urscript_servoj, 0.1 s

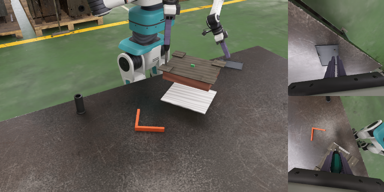R joints 100 62 -80 117 -76 106 -163, 377 -275 325, -2 -2 -100, -66 75 0, 27. L joints 53 62 -91 123 -155 76 -78, 422 310 44, 44 22 -87, -44 90 0, 8. Torso joints 407. Base. Camera 1045 -1125 802, -56 58 -59, 72 69 0
servoj([1.7423, 1.0774, -1.3898, 2.0462, -1.3325, 1.8499, -2.8487]) # right
rq_move(202) # right
servoj([0.9191, 1.0762, -1.5894, 2.1404, -2.7086, 1.3274, -1.3694]) # left
rq_move(239) # left
set_torso([0.407])
set_base([0.000, 0.000, 0.0000])

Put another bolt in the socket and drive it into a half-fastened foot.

servoj([1.7377, 1.0805, -1.3923, 2.0496, -1.3370, 1.8440, -2.8505]) # right
rq_move(255) # right
servoj([0.9202, 1.0755, -1.5890, 2.1391, -2.7052, 1.3272, -1.3728]) # left
rq_move(237) # left
set_base([0.000, 0.000, -0.0004])
